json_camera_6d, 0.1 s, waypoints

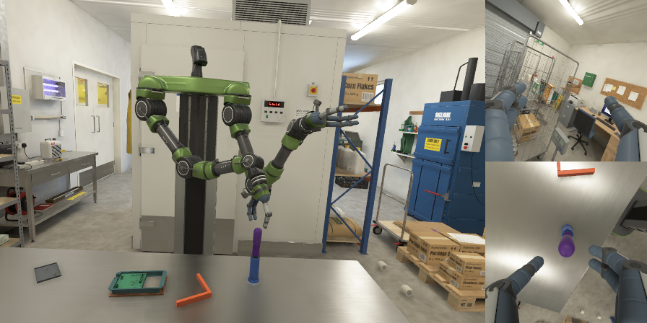R 65 237 1054, -6 98 17, -52 -17 83, 67, tips 0 -43 145, 12 42 146, -12 42 147. L 367 -162 904, 80 -8 -59, -60 -16 -79, 118, tips 0 68 145, 12 -67 146, -12 -67 147. Base. Camera 1433, 6 -98 -17
{"right": {"position": [0.065, 0.237, 1.054], "rotation": [-0.850, 0.037, -0.525, -0.523, -0.173, 0.835], "gripper": 0.067, "thumb": [0.000, -0.043, 0.145], "index": [0.012, 0.042, 0.146], "middle": [-0.012, 0.042, 0.147]}, "left": {"position": [0.367, -0.162, 0.904], "rotation": [0.029, -0.983, 0.179, -0.597, -0.161, -0.786], "gripper": 0.118, "thumb": [0.000, 0.068, 0.145], "index": [0.012, -0.067, 0.146], "middle": [-0.012, -0.067, 0.147]}, "base": [0.000, 0.000, 0.000]}

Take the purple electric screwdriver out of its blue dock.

{"right": {"position": [0.065, 0.247, 1.056], "rotation": [-0.853, 0.049, -0.519, -0.519, -0.174, 0.837], "gripper": 0.066, "thumb": [0.000, -0.043, 0.145], "index": [0.012, 0.041, 0.146], "middle": [-0.012, 0.042, 0.147]}, "left": {"position": [0.367, -0.161, 0.903], "rotation": [0.032, -0.983, 0.178, -0.601, -0.161, -0.783], "gripper": 0.118, "thumb": [0.000, 0.068, 0.145], "index": [0.012, -0.065, 0.146], "middle": [-0.012, -0.065, 0.147]}, "base": [0.000, 0.000, 0.000]}
